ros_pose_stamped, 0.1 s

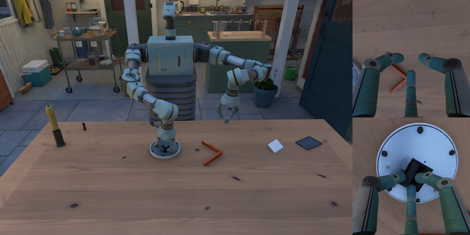R 563 -23 792, -17 -9 -98, -43 90 0, 19, tips 0 -21 145, 14 9 146, -14 8 145. L 451 293 897, -13 -7 -99, -42 91 -1, 33, tips 0 24 147, 21 -12 147, -21 -13 147. Base. Camera 1532 41 1545, -86 -1 -51, 0 100 -1
right_pose: {position: {x: 0.5628, y: -0.0226, z: 0.7917}, orientation: {x: 0.220, y: -0.971, z: 0.023, w: 0.093}}
right_gripper: {position: 0.0193}
right_thumb: {thumb_x: 0.0000, thumb_y: -0.0206, thumb_z: 0.1454}
right_index: {index_x: 0.0137, index_y: 0.0087, index_z: 0.1459}
right_middle: {middle_x: -0.0138, middle_y: 0.0083, middle_z: 0.1455}
left_pose: {position: {x: 0.4511, y: 0.2932, z: 0.8972}, orientation: {x: 0.216, y: -0.973, z: 0.021, w: 0.073}}
left_gripper: {position: 0.0329}
left_thumb: {thumb_x: 0.0000, thumb_y: 0.0244, thumb_z: 0.1468}
left_index: {index_x: 0.0210, index_y: -0.0122, index_z: 0.1466}
left_middle: {middle_x: -0.0212, middle_y: -0.0125, middle_z: 0.1465}
base: {forward: 0.0000, left: 0.0000, turn_left: 0.000}

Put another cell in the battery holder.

right_pose: {position: {x: 0.5629, y: -0.0229, z: 0.7906}, orientation: {x: 0.220, y: -0.971, z: 0.022, w: 0.093}}
right_gripper: {position: 0.0344}
right_thumb: {thumb_x: 0.0000, thumb_y: -0.0250, thumb_z: 0.1468}
right_index: {index_x: 0.0217, index_y: 0.0127, index_z: 0.1459}
right_middle: {middle_x: -0.0218, middle_y: 0.0123, middle_z: 0.1465}
left_pose: {position: {x: 0.4511, y: 0.2932, z: 0.8972}, orientation: {x: 0.216, y: -0.973, z: 0.021, w: 0.074}}
left_gripper: {position: 0.0330}
left_thumb: {thumb_x: 0.0000, thumb_y: 0.0247, thumb_z: 0.1471}
left_index: {index_x: 0.0211, index_y: -0.0123, index_z: 0.1465}
left_middle: {middle_x: -0.0213, middle_y: -0.0130, middle_z: 0.1468}
